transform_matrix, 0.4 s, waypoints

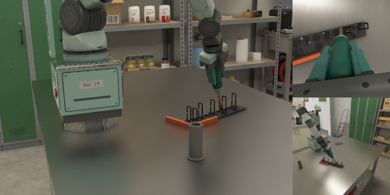R 439 -124 153, 30 35 -88, 86 30 42, 36. Camera -204 -1332 449, 29 92 -26, 95 -31 -3
matrix: -0.413 0.858 0.305 0.439 0.886 0.301 0.353 -0.124 0.211 0.416 -0.885 0.153; gripper: 0.036

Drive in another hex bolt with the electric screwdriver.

matrix: -0.390 0.904 0.173 0.447 0.914 0.358 0.192 -0.114 0.112 0.233 -0.966 0.177; gripper: 0.026
